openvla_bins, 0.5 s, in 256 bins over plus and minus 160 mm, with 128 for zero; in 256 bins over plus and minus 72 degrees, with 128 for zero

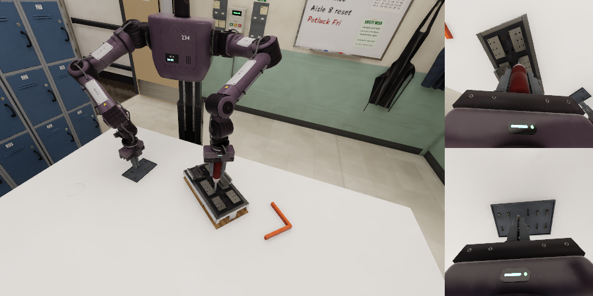R -431 82 1001, -9 79 61, 42 -52 74, 2. L -22 97 803, -9 80 60, -98 3 -18, 33. Base. Camera 753, 9 -79 -61

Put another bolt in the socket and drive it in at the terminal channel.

128 128 128 128 128 128 1 128 128 128 128 128 128 54 128 128 128
